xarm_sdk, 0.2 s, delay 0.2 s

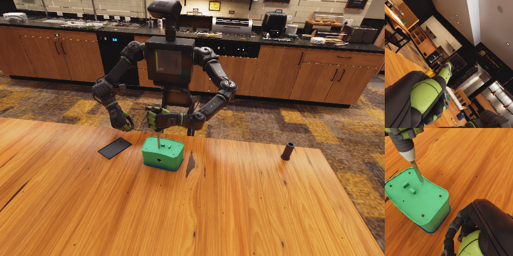R 538 -79 148, -41 47 -78, 91 28 -31, 0, tips 17 39 106, 19 50 107, 7 44 69, -10 41 62, -22 40 56. L 601 22 296, -36 -93 8, -93 35 -14, 0, tips 56 -100 78, 22 -39 74, 5 -35 73, -11 -34 72, -29 -46 78. Base. Camera 1303 288 748, -80 -8 -59, -13 99 5
right.set_servo_cartesian([538.4, -78.5, 148.2, -158.4, -32.6, 95.1])
right.set_gripper_position(0)
right.move_thumb(17.4, 39.4, 106.1)
right.move_index(19.4, 50.0, 107.2)
right.move_middle(6.8, 43.6, 69.4)
right.move_ring(-9.8, 40.5, 62.1)
right.move_little(-21.5, 40.1, 55.8)
left.set_servo_cartesian([601.0, 21.5, 296.3, -58.6, -80.9, 127.5])
left.set_gripper_position(0)
left.move_thumb(55.6, -99.7, 78.2)
left.move_index(21.7, -38.9, 74.3)
left.move_middle(5.1, -35.2, 72.6)
left.move_ring(-10.9, -33.7, 71.8)
left.move_little(-28.6, -46.2, 77.6)
base.move(0.0, 0.0, 0.0)

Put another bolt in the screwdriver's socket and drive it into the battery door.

right.set_servo_cartesian([538.1, -78.5, 148.3, -158.4, -32.5, 95.1])
right.move_thumb(17.4, 40.1, 105.9)
right.move_index(19.3, 49.0, 106.7)
right.move_middle(6.8, 43.7, 69.7)
right.move_ring(-9.9, 41.0, 61.8)
right.move_little(-21.1, 39.5, 55.3)
left.set_servo_cartesian([598.5, 23.1, 289.8, -60.2, -81.0, 129.0])
left.move_thumb(55.5, -99.8, 78.3)
left.move_index(21.8, -40.5, 71.0)
left.move_middle(5.2, -38.0, 67.4)
left.move_ring(-11.0, -35.4, 67.7)
left.move_little(-28.7, -45.9, 76.2)
base.move(0.0, 0.1, 0.0)
